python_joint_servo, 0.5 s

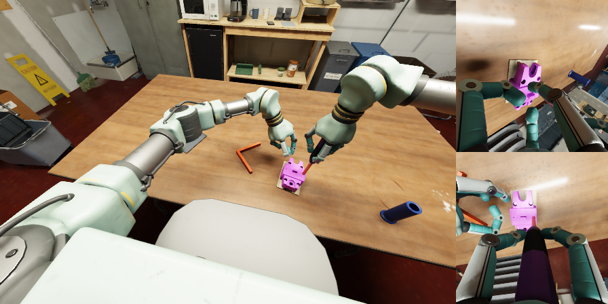R joints 104 43 -99 111 -114 105 -12, 461 -198 181, 1 0 -100, -70 -72 -1, 28, tips 0 -19 145, 21 13 145, -18 11 145. L joints 76 4 -81 64 -99 79 -29, 532 -146 92, -16 -59 -80, 54 -73 43, 9, tips 0 0 146, 17 -10 108, -16 -9 109. Torso joints 300. Base. Camera 97 17 569, 62 14 -78, 22 -98 0
right.servo_j([1.810, 0.748, -1.725, 1.934, -1.989, 1.827, -0.209])
right.gripper.move(0.028)
right.move_thumb(0.000, -0.019, 0.145)
right.move_index(0.021, 0.013, 0.145)
right.move_middle(-0.018, 0.011, 0.145)
left.servo_j([1.334, 0.073, -1.409, 1.115, -1.734, 1.372, -0.514])
left.gripper.move(0.009)
left.move_thumb(0.000, 0.000, 0.146)
left.move_index(0.017, -0.010, 0.108)
left.move_middle(-0.016, -0.009, 0.109)
torso.move(0.300)
base.move(0.000, 0.000, 0.000)

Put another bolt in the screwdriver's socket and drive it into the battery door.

right.servo_j([1.774, 0.755, -1.739, 1.933, -2.005, 1.799, -0.204])
right.gripper.move(0.013)
right.move_thumb(0.000, -0.015, 0.144)
right.move_index(0.014, 0.008, 0.143)
right.move_middle(-0.012, 0.007, 0.143)
left.servo_j([1.335, 0.068, -1.409, 1.104, -1.731, 1.376, -0.522])
left.move_middle(-0.015, -0.009, 0.108)
